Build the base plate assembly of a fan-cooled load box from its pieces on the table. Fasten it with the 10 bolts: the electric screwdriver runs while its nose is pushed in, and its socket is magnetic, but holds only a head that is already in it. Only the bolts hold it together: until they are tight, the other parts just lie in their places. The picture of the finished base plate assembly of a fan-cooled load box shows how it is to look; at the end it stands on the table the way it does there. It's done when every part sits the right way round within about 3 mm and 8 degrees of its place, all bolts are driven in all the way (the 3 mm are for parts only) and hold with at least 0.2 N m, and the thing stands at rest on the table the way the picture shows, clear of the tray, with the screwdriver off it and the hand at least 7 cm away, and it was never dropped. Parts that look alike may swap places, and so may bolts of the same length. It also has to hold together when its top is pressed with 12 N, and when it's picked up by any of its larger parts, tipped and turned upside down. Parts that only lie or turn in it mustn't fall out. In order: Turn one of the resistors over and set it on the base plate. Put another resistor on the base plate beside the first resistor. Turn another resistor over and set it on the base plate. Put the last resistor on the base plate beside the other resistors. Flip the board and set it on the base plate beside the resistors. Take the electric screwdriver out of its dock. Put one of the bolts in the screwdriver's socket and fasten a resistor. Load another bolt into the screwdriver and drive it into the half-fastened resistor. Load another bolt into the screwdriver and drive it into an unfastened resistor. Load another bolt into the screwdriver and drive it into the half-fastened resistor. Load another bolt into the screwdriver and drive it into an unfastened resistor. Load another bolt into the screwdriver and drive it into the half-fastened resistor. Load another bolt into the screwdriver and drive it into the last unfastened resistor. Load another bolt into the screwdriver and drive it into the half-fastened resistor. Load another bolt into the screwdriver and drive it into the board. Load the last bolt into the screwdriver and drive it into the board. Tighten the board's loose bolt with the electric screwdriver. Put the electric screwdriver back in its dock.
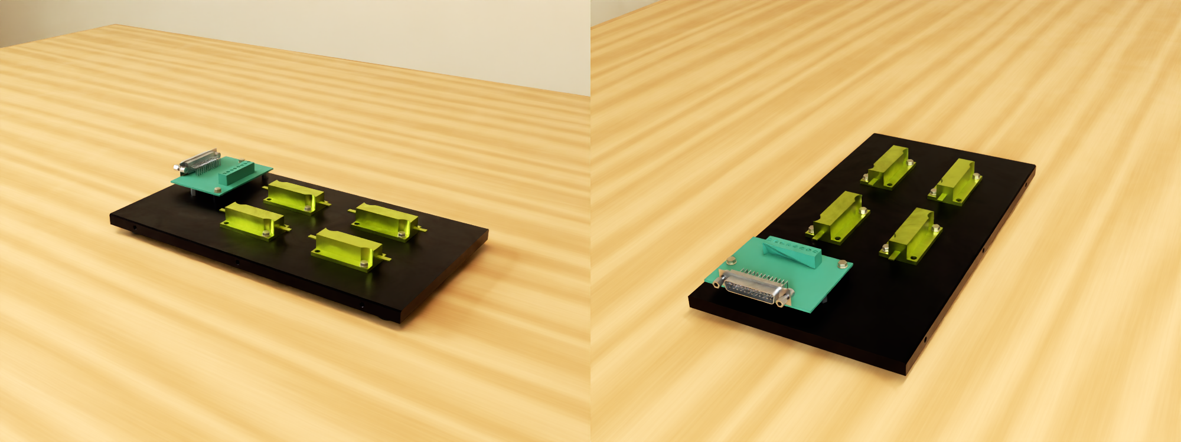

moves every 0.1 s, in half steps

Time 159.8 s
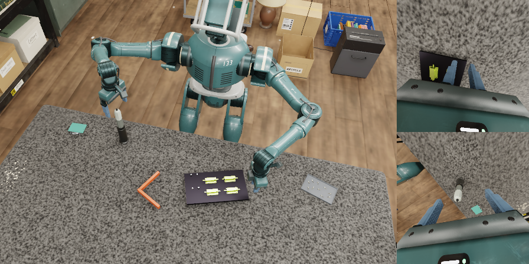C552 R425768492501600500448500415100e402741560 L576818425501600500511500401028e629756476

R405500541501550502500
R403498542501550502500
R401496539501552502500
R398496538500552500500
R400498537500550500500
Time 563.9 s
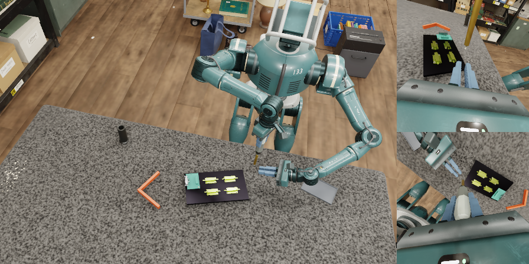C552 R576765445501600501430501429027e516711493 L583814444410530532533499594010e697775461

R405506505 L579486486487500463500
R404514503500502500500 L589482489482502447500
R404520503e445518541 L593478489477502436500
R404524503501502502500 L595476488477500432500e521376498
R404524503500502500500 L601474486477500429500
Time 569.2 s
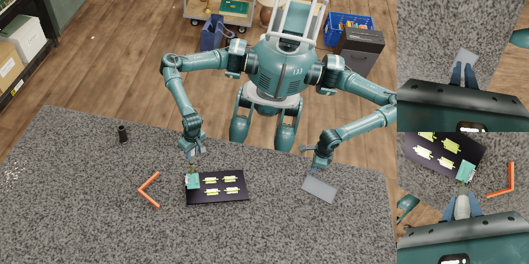C552 R507792449501600501426501432027e484731519 L637800436500600500531500595010e705725463

R500510500
R500512500
R498512501
R500512500 L500500500
hold
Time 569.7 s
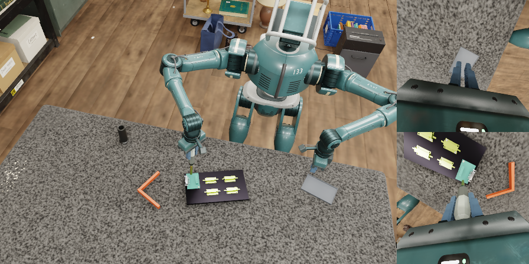C552 R507793449501600500426501432027e484731519 L637800436500600500531500595010e705725463

R497510499
R497510499
R499512498
R502512499
R503510501
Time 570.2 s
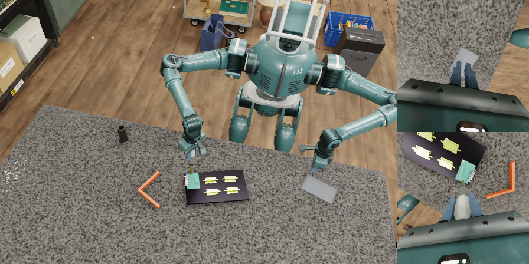C552 R507793448501600501426501432027e484731519 L637800436500600500531500595010e705725463

hold
R501510502
R499510503
hold
R498510501
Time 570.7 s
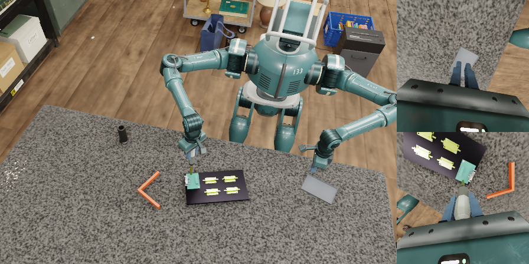C552 R507793449501600500426501432027e484731519 L637800436500600500531500595010e705725463

hold
hold
hold
R501512502
hold
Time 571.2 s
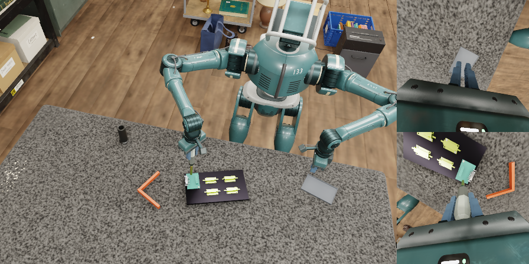C552 R507794449501600500426501432027e484731519 L637800436500600500531500595010e705725463

R498512501
hold
hold
R498512501
hold
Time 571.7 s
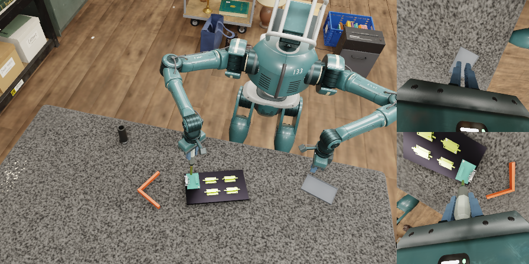C552 R507794449501600500426501432027e484731519 L637800436500600500531500595010e705725463

hold
R498512501500500500500
hold
R498512501
hold
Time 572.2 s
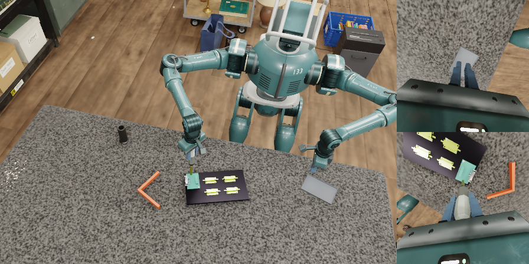C552 R507794449501600500426501432027e484731519 L637800436500600500531500595010e705725463

hold
hold
hold
hold
hold
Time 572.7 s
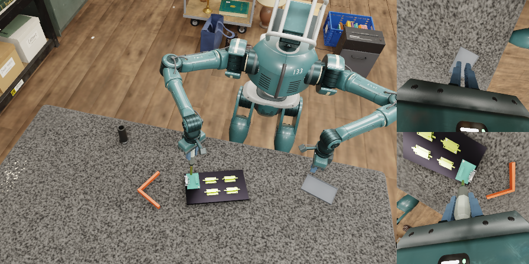C552 R507794449501600500426501432027e484732519 L637800436500600500531500595010e705725463

hold
hold
hold
hold
hold
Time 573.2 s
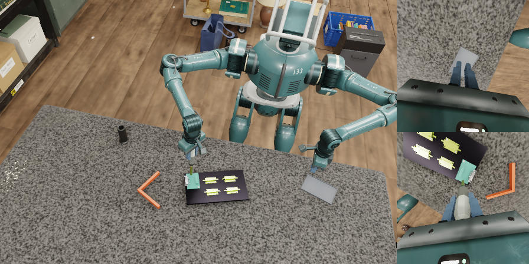C552 R507794449501600500427501432027e484732519 L637800436500600500531500595010e705725463

hold
hold
hold
hold
hold
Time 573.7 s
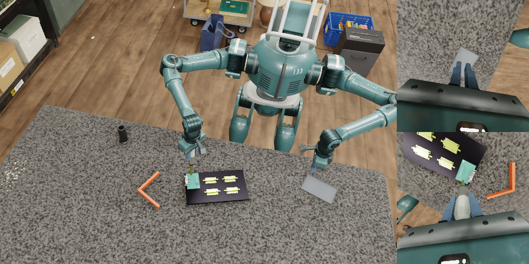C552 R507794449501600500427501432027e484732519 L637800436500600500531500595010e705725463

hold
hold
hold
hold
hold
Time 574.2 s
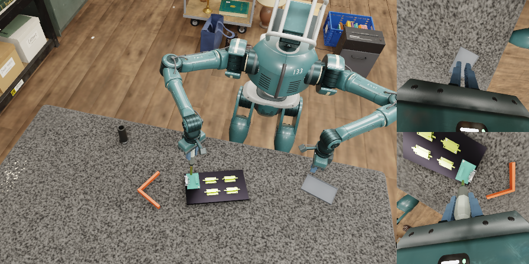C552 R507794449501600500426501432027e484732519 L637800436500600500531500595010e705725463

hold
hold
hold
hold
hold
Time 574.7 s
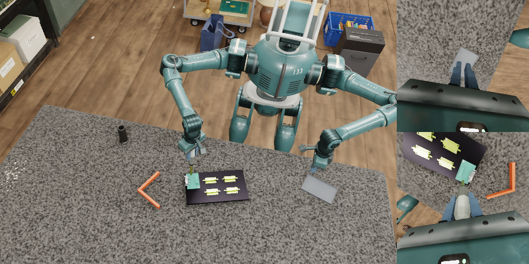C552 R507794449501600500426501432027e484732519 L637800436500600500531500595010e705725463

hold
hold
hold
hold
hold
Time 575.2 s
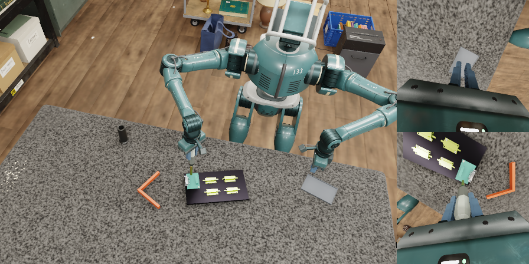C552 R507794449501600500426501432027e484732519 L637800436500600500531500595010e705725463

hold
hold
hold
hold
hold
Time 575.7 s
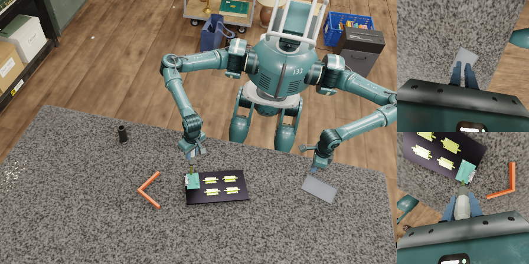C552 R507794449501600500426501432027e484732519 L637800436500600500531500595010e705725463

hold
hold
hold
hold
hold
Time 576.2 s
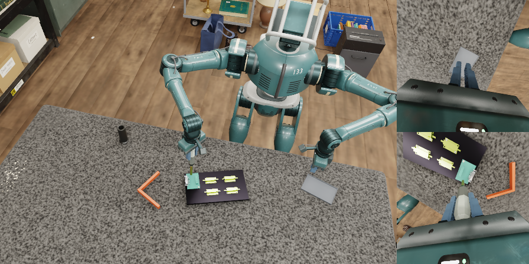C552 R507794449501600500426501432027e484732519 L637800436500600500531500595010e705725463

hold
hold
R498504501
R498496501
R500480500
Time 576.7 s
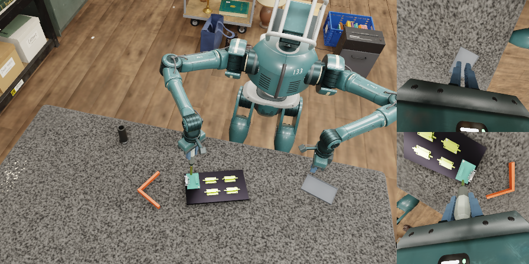C552 R507793449501600500426501432027e484731519 L637800436500600500531500595010e705725463

R499460498e506480501
R506440487
R516438473
R527456454
R534478439
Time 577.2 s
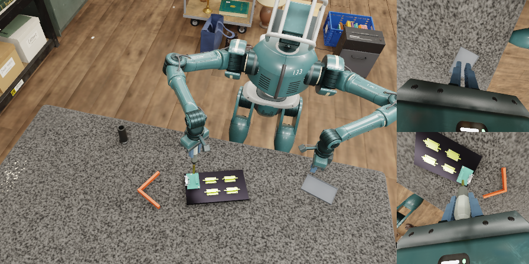C552 R510781441501600501426501432027e488726514 L637800436500600500531500595010e705725463

R534500439
R526516452
R515526471
R504524488
R499516498
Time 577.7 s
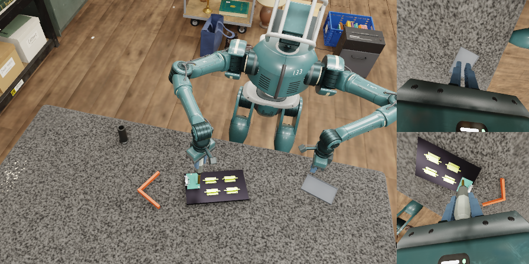C552 R515786432501600501426501432027e494728504 L637800436500600500531500595010e705725463

hold
hold
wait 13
R502500499
R503510498
R505520497
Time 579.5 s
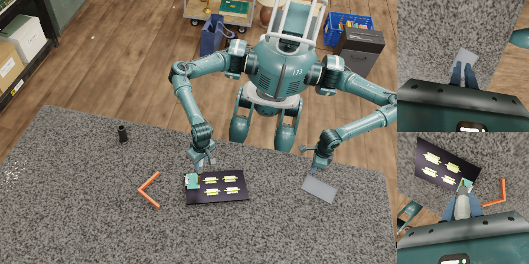C552 R515787432501600500426501432027e494728504 L637800436500600500531500595010e705725463

R503526498
R502522499
R500518500
R500512500
R500506500
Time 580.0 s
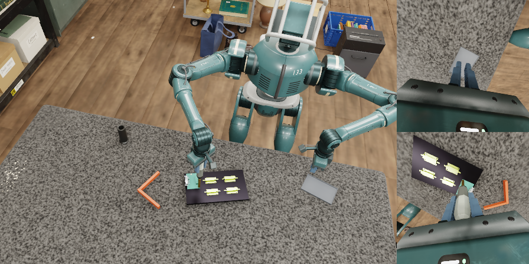C552 R516793432501600501426501432027e494731503 L637800436500600500531500595010e705725463

R499504503
R498504504
R495502503
R495502503
hold
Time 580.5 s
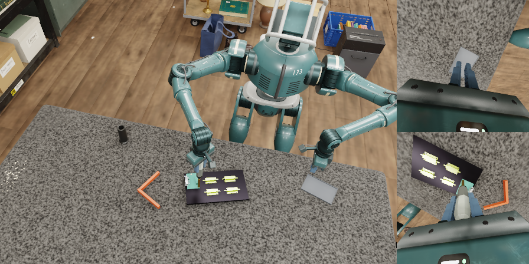C552 R515793432501600500426501432027e494731504 L637800436500600500531500595010e705725463

hold
hold
hold
hold
hold
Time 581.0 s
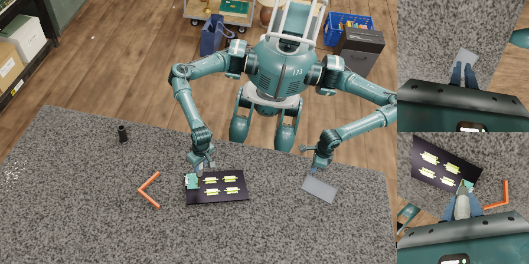C552 R515793432501600500426501432027e494731504 L637800436500600500531500595010e705725463

hold
hold
R501504497
R504504495
R504502495
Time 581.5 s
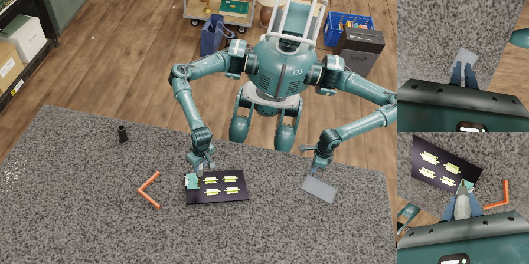C552 R515793432501600501426501432027e494731503 L637800436500600500531500595010e705725463

R504502495
hold
hold
hold
hold
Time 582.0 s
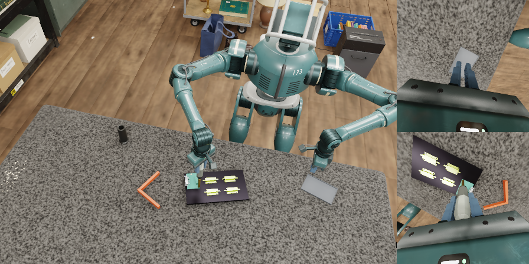C552 R516793432501600501426501432027e495731503 L637800436500600500531500595010e705725463

hold
hold
hold
hold
hold
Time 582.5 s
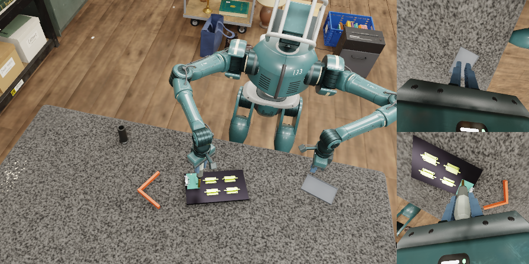C552 R516793432501600501426501432027e495731503 L637800436500600500531500595010e705725463

R500502500
R498502501
R496502501
R496502498
hold
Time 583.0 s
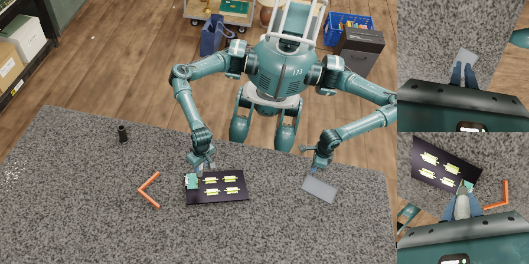C552 R515793432502600501426502432027e494731503 L637800436500600500531500595010e705725463

hold
hold
hold
hold
hold
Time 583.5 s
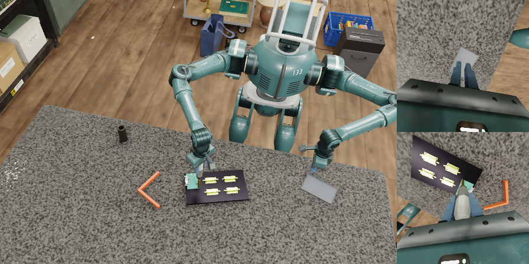C552 R515793432501600501426502432027e494731503 L637800436500600500531500595010e705725463

hold
hold
R500500500
R503504501
R503508501
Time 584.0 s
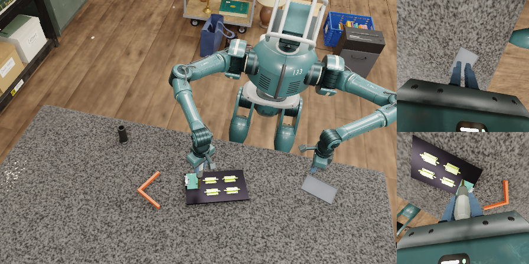C552 R515793432501600501426501432027e494731503 L637800436500600500531500595010e705725463

R503510501
R500512500
hold
R498510501
hold
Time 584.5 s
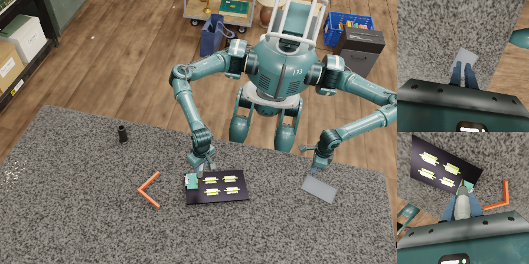C552 R515794432501600501426501432027e494731503 L637800436500600500531500595010e705725463

R501510502e498496501
hold
R500512500
R500512500500502500500
hold
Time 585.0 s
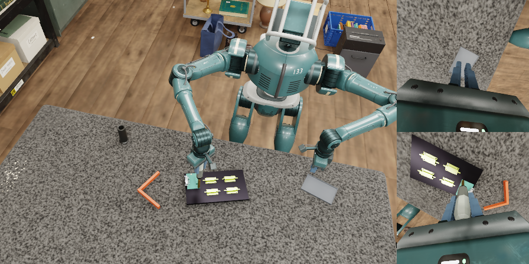C552 R516794432501600500427501432027e494731503 L637800436500600500531500595010e705725463

hold
R500512500
hold
hold
hold
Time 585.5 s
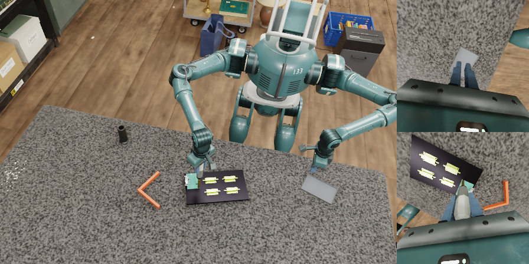C552 R516794432501600500427501432027e494731503 L637800436500600500531500595010e705725463

hold
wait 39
R498508501
R499500503
R499484503
R499460503
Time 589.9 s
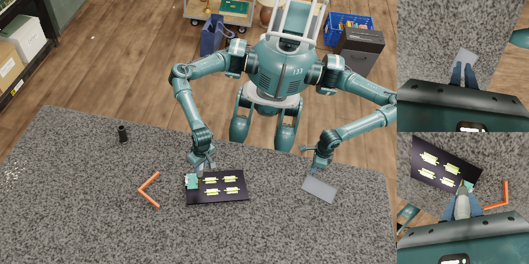C552 R515793432501600500427501432027e494730503 L637800436500600500531500595010e705725463

R497434509
R485428524
R465440542
R446454560
R435464572
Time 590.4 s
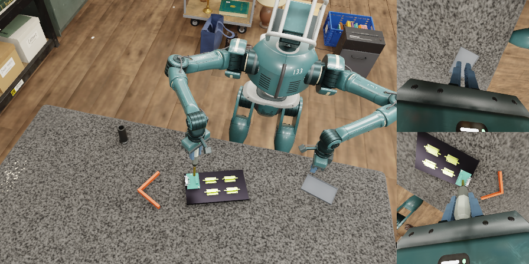C552 R508778440501600500427501432027e489725513 L637800436500600500531500595010e705725463

R433468577
R435468579e466500580
R437468579
R440468580
R441470577
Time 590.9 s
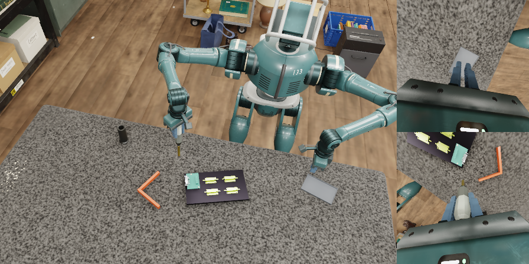C552 R491769462501600500427500432027e479727535 L637800436500600500531500595010e705725463

R446474567
R461480547
R477486527
R490492511
hold
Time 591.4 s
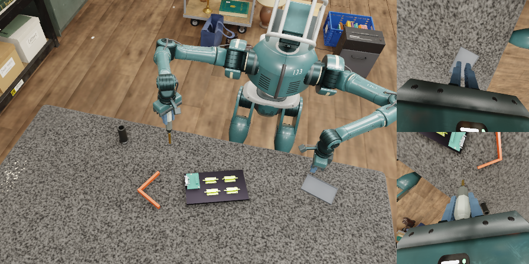C552 R482765473501600500427501432027e477730545 L637800436500600500531500595010e705725463

hold
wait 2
B500498498
B500493493
B500486485
R497500502 B500478477
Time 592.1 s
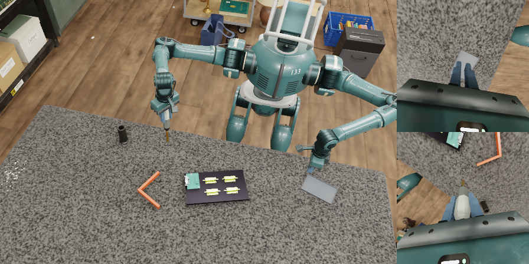C552 R478765476501600500425501434027e474730548 L632800436500600500533500594010e700725461

B500472471
B500469467
B499468466
B499468467
B499471469
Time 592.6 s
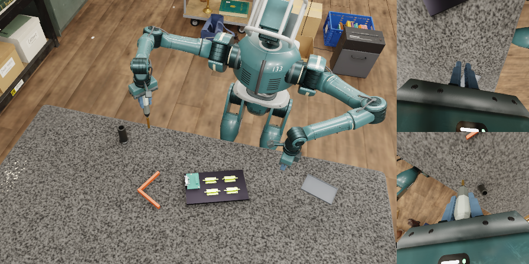C552 R454765497501600500418501443027e459730569 L602800439500600500544500590010e673725456

B500475473
B500481480
B500489488
hold
hold
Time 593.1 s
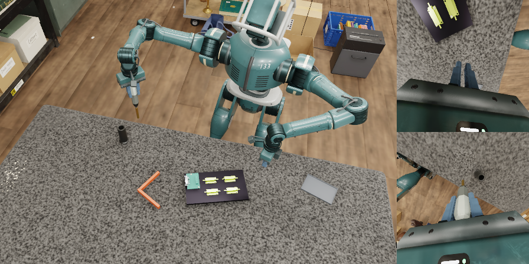C552 R442765510501600500414501449027e452730582 L587800442501600500550500587010e658725454

hold
hold
hold
hold
hold
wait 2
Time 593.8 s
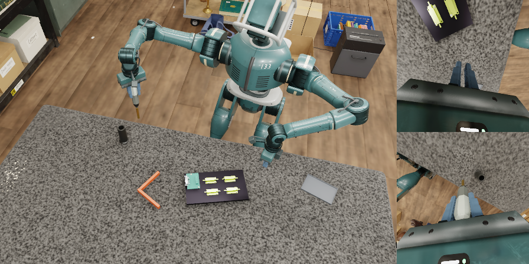C552 R443765510501600500414501448027e452730581 L587800442500600500550500587010e659725454

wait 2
R493498497
R484498494
R467500486
R445500479
R433500475
